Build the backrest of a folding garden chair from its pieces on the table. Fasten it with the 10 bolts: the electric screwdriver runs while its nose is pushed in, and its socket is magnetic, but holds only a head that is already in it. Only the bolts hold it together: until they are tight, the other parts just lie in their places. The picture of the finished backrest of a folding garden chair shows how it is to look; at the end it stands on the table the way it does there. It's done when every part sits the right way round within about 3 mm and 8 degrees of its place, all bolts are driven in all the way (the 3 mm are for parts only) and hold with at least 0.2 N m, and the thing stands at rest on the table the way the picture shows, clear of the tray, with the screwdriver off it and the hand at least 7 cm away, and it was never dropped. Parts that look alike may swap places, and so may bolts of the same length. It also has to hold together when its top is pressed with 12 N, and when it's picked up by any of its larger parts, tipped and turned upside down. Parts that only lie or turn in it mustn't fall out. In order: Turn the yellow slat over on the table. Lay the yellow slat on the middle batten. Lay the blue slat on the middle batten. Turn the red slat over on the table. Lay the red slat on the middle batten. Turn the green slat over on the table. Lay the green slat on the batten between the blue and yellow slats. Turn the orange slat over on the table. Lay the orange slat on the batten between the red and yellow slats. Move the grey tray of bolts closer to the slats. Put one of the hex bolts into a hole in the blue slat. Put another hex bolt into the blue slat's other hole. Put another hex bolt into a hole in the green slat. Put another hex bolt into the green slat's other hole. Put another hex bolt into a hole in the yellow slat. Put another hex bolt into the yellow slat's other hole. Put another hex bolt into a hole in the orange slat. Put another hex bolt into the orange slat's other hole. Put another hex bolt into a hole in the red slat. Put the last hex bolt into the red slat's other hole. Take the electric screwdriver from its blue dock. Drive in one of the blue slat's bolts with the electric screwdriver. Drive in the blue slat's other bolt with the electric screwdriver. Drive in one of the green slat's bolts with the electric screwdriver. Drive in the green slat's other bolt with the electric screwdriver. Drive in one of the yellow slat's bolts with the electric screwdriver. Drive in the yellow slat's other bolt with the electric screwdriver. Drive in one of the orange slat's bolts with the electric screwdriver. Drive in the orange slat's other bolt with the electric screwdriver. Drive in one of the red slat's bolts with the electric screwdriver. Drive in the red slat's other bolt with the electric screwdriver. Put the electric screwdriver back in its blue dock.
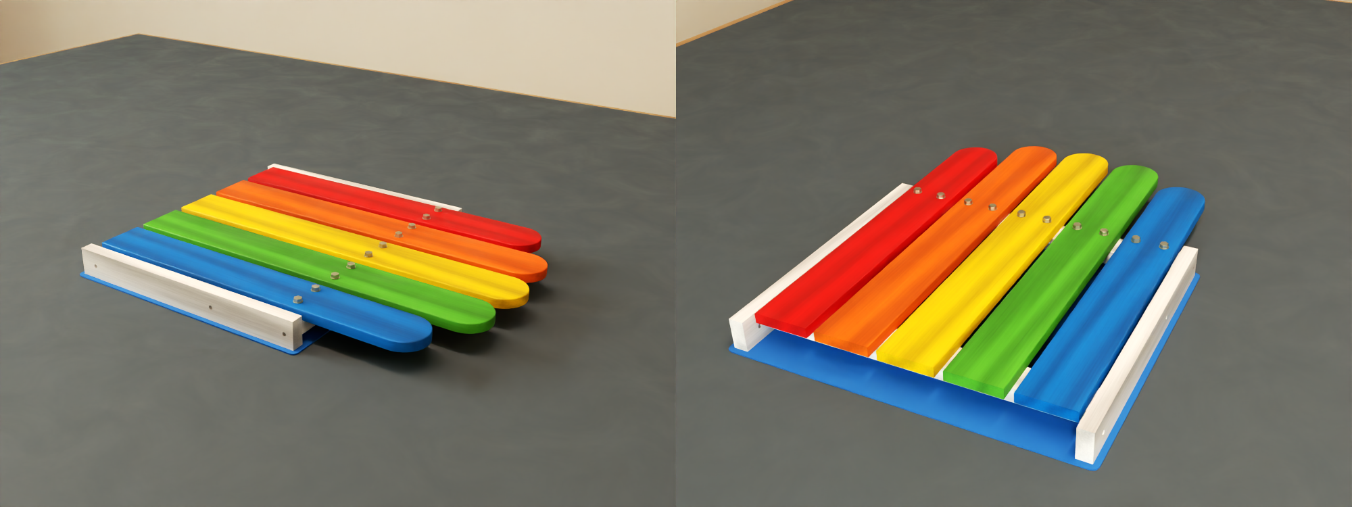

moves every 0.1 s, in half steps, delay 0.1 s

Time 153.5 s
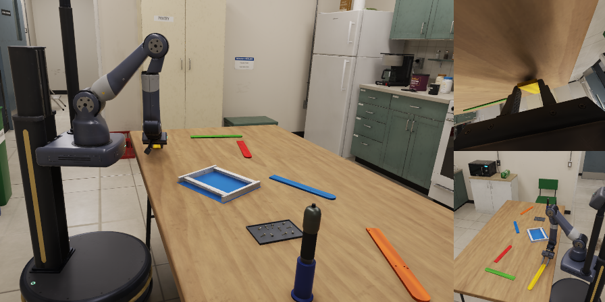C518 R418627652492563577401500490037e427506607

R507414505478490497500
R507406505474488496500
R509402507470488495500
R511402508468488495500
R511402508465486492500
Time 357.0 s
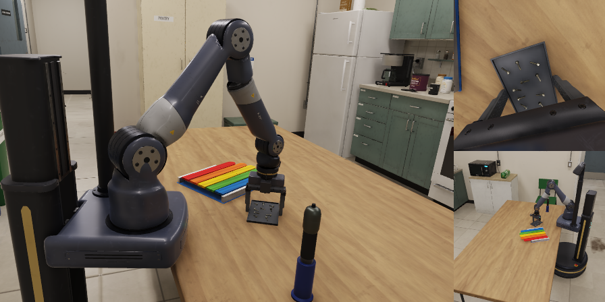C518 R536633497500600499598500483096e502500474

hold
hold
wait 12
R498500498502498500514
hold
R498500498500500502500
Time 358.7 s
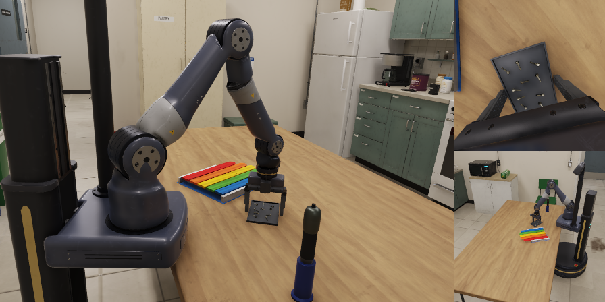C518 R536633497500600500599500484105e502500474

hold
R498496500
R498490498
R498480498500502500500
R499470496498504500500
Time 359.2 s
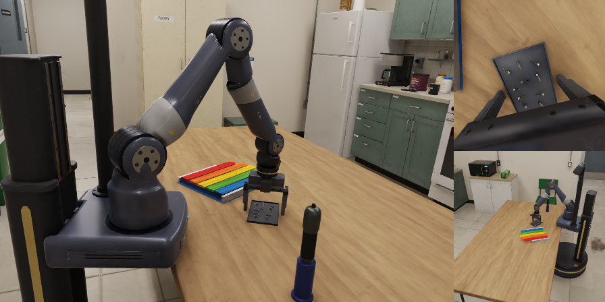C518 R536632497500600499599500483110e502500474

R501464494494512501493
R504464490487526504500
R504472486478544509483
R505480483472560512500
R505486481469570517482
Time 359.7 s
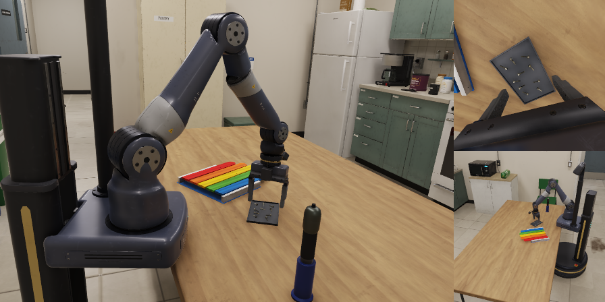C518 R537624495493599487591501458090e499497473

R503488480468576525500
R501490484471578532482
R500490486476578535500
R500488490482578538482
R501486492486580540500
